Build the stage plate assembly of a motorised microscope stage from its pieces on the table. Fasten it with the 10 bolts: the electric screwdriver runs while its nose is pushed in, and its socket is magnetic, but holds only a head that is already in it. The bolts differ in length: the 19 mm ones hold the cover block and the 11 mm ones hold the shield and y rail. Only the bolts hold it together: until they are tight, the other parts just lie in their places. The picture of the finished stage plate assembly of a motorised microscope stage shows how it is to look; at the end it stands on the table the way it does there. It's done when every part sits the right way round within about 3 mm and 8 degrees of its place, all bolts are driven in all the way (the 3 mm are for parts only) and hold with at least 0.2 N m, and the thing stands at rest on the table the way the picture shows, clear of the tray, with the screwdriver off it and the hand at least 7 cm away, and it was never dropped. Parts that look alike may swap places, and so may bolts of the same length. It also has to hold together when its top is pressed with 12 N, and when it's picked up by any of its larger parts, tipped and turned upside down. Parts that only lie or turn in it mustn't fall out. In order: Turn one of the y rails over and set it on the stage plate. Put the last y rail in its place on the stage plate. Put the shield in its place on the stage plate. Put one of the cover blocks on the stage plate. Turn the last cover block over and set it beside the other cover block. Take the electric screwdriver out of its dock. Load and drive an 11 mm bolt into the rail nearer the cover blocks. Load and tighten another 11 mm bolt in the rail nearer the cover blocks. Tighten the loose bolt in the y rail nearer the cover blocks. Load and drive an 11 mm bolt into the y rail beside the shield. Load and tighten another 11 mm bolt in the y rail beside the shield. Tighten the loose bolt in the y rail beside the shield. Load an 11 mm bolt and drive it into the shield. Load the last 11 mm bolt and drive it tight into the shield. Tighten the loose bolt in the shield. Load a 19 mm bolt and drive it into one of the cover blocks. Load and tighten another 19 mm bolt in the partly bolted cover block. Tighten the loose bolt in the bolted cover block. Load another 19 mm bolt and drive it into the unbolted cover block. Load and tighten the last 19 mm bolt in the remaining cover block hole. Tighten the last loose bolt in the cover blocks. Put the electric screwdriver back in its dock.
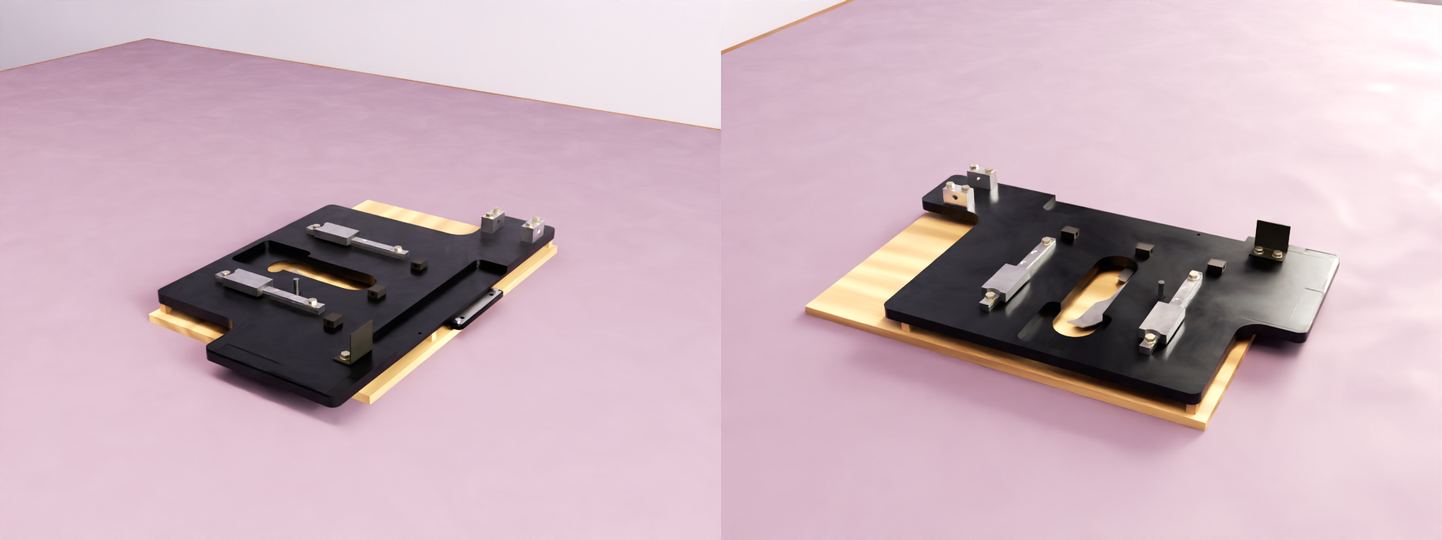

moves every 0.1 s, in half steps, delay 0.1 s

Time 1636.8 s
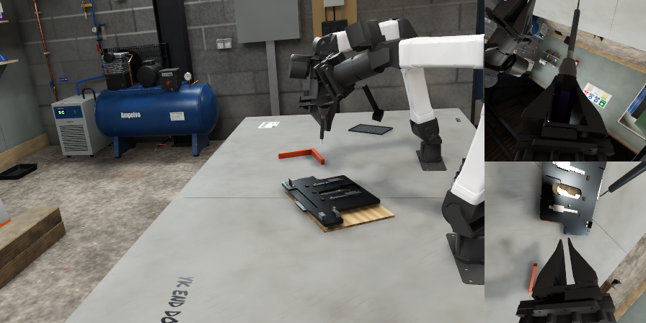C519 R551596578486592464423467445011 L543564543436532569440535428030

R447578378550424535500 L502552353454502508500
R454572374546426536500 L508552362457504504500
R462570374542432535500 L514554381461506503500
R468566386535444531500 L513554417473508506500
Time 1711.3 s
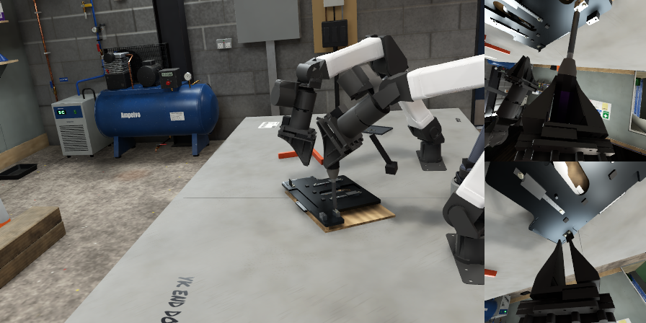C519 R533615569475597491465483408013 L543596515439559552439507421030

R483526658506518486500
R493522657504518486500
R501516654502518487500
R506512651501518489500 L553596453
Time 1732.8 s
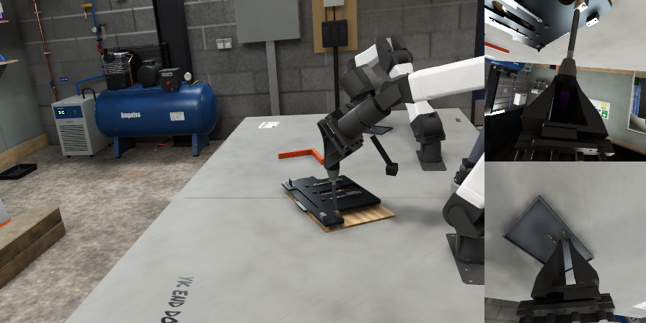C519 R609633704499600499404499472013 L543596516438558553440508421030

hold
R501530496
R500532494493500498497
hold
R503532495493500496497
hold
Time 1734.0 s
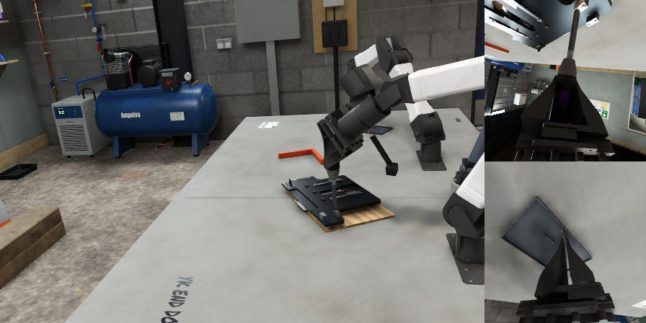C519 R608633704498600498404498473005 L543596516438558553440508421030

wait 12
R505524496494500495500
R504488501501510498500
R504452505508522498500
R504450505510538499500
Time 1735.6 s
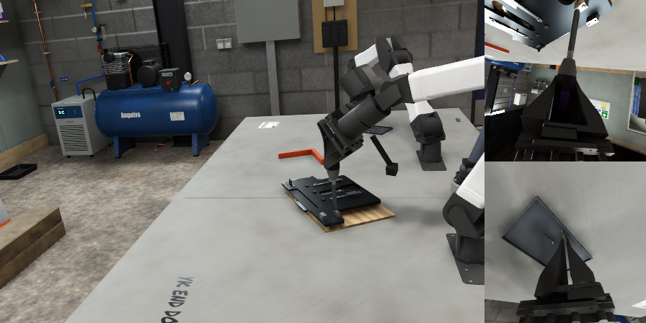C519 R608633704498600498404498473006 L543596516438558553440508421030

R504458505510550499500
R505462511510560499500
R504466513508566500500
R503474511506570500500
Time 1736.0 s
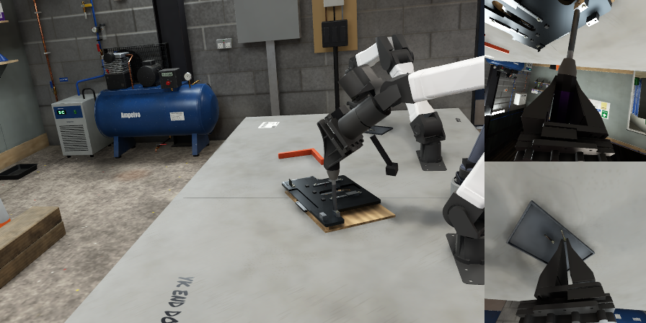C519 R608631704499600500400499490006 L543596516438558553440508421030

R502480512504570501500
R502480512504572501500
R502480514504572501500
R503480516504572501500
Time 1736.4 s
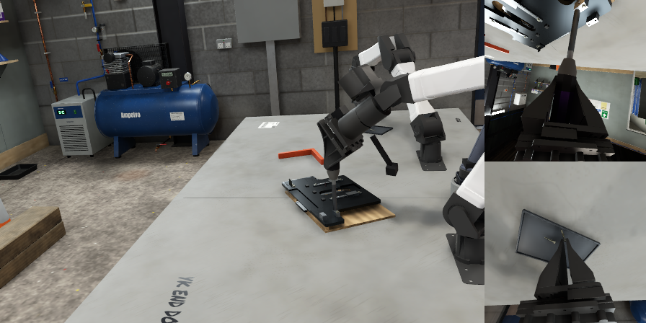C519 R608631705499600500402499518006 L543596516438558553440508421030

R505482517504572501500
R503482518504572501500
R504482520504572501500
R506482521504572501500
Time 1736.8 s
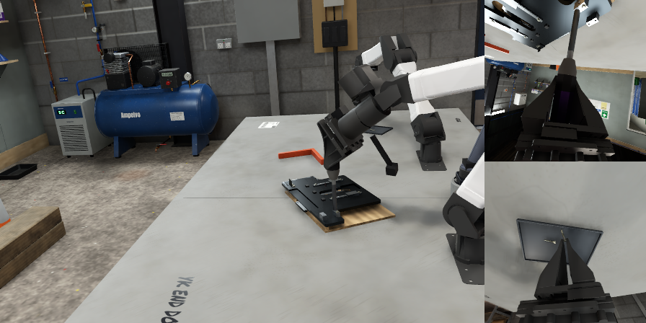C519 R608630707498600500411499546006 L543596516438558553440508421030

R507482523504570501500
R509482522504568501500
R508486520502560501500
R510510512498550499500
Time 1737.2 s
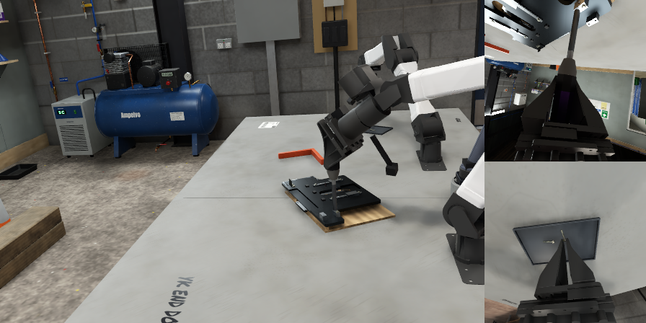C519 R609630710498600500428499569006 L543596516438558553440508421030

R511532503493536496500
R510540497
R509542495493516496500
R508540498
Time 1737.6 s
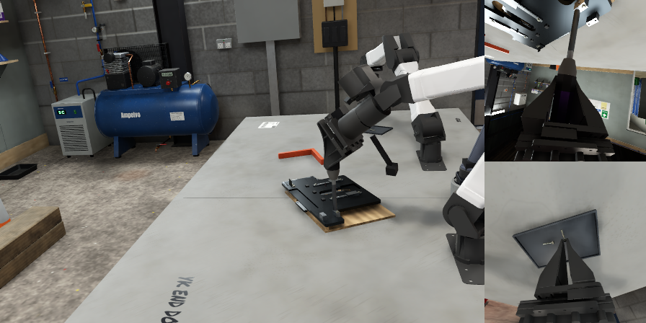C519 R610631710499600499439500579006 L543596516438558553440508421030

R507538502
hold
hold
hold
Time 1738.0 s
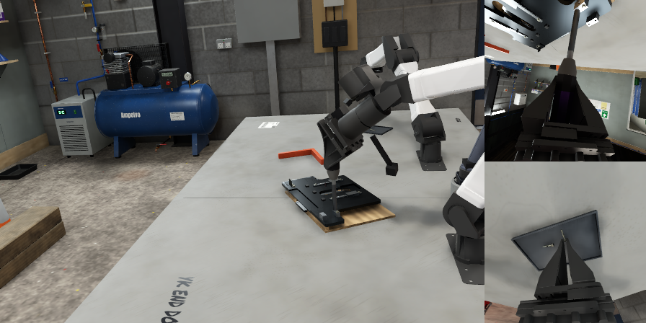C519 R609633710499600499441500581006 L543596516438558553440508421030

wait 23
R506528498
R501526498495502497500
R499524496494500500500
R498526494
R501526496494500500515
R501526496493500498503
R501526496493500498496
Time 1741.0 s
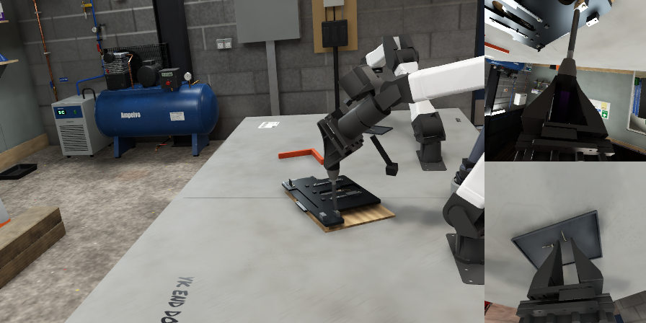C519 R609633710499600498441501581021 L543596516438558553440508421030

R501522496496500499496
R501520498496500499496
hold
hold
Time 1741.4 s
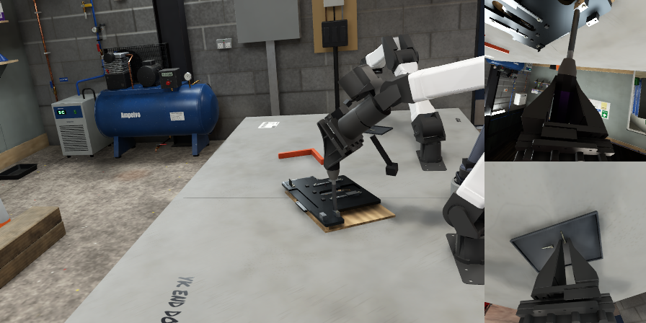C519 R609634710498600498441501581012 L543596516438558553440508421030

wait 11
R501518496
R497488497500496500500
R492448500506486500503
R493434485507462502503
R498434467504428501496
R505436453504394501496
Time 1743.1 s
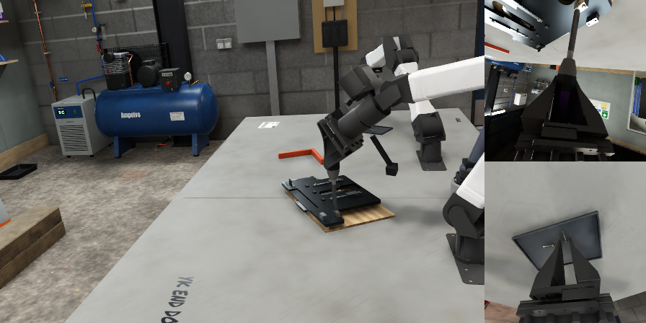C519 R609632710499600498437501577015 L543596516438558553440508421030

R510440445504366499496
R518444449504350499500
R525446457506340500500
R532450467506334500500
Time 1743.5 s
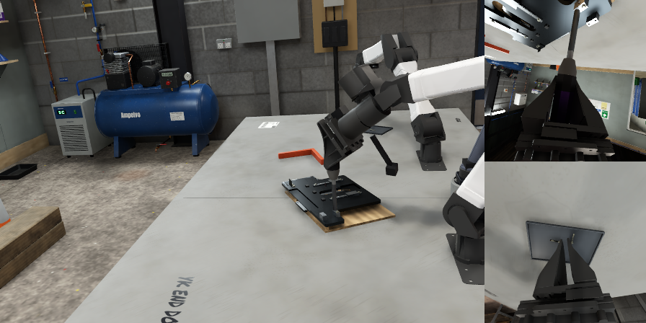C519 R609627703499600497407500536009 L543596516438558553440508421030

R535454477506332500500
R533464490506330498500
R528476502508330498500
R521488513508328498500
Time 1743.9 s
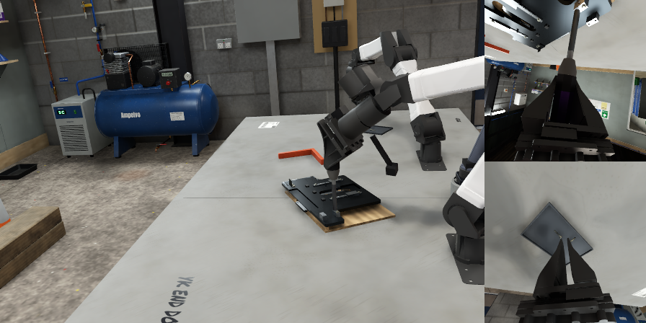C519 R611623701499600500405499468009 L543596516438558553440508421030

R514498519508328498500
R504504528508330500500
R493508538509332502500
R483510541511338503500
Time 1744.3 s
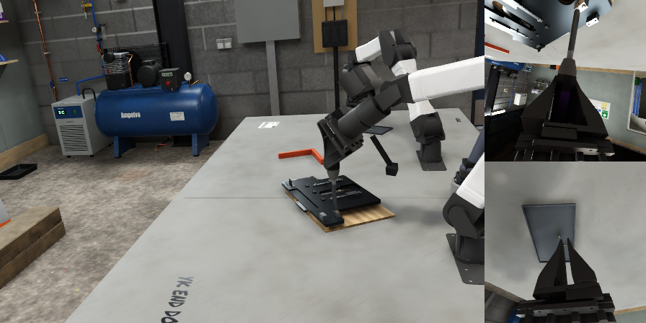C519 R613625701500600498449498414009 L543596516438558553440508421030

R475510543511348503500
R472506540511362503500
R470502538512378505500
R469498535512396505500
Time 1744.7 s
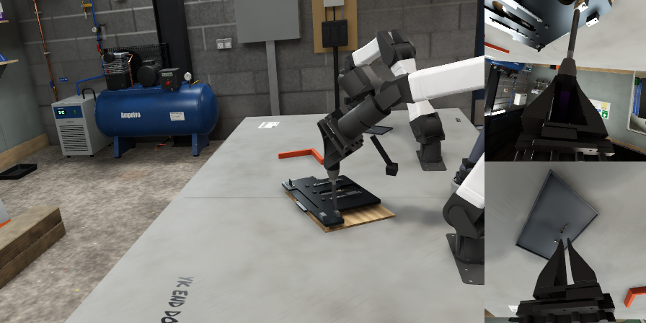C519 R611629704500600497510497401009 L543596516438558553440508421030

R473494527510414505500
R475490520509432503500
R477488515509448503500
R481486512509462503500
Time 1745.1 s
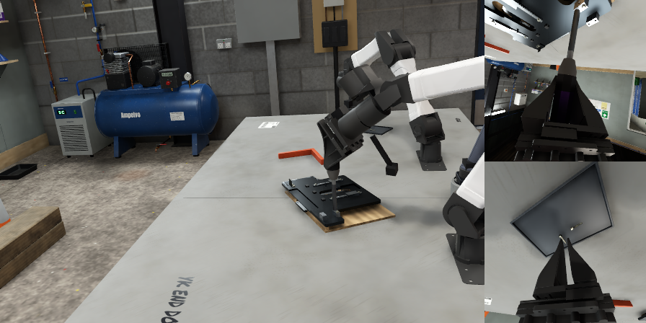C519 R609631706499600498545498411009 L543596516438558553440508421030

R484484509
hold
hold
hold
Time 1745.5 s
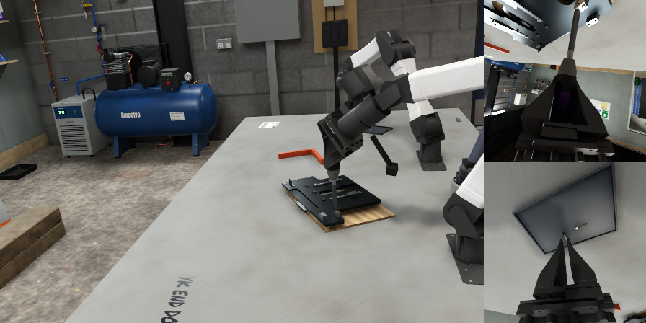C519 R608631707499600499555499416009 L543596516438558553440508421030

hold
hold
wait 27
R497484505507492502500
R502486506507488502500
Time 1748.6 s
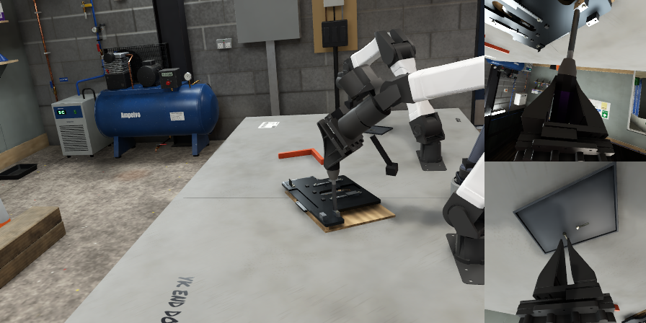C519 R607631707499600499556499417009 L543596516438558553440508421030

R499488504506482505500
R497490503504478507500
R494490502504478507500
R492492502504480507500
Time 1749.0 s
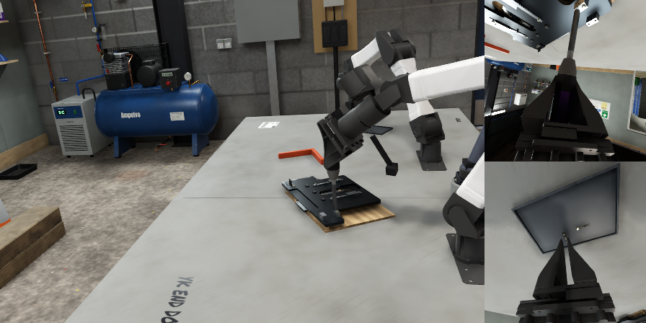C519 R608632707499600498560499420009 L543596516438558553440508421030

R493492504504484507500
R495490504506488507500
R495494504506492505500
R497498503505494503500
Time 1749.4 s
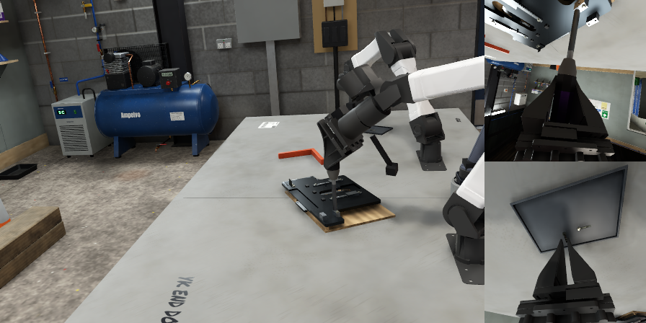C519 R607633707499600497565499424009 L543596516438558553440508421030

R497496503
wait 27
R498504499501498502500
R499518496496500499500
R498526494493500498500
R500528494493500498497
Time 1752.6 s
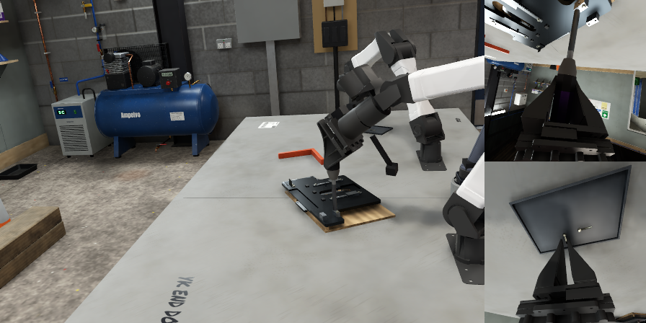C519 R607634707499600498566499425009 L543596516438558553440508421030

R502530493
R502528493493500498497
hold
hold
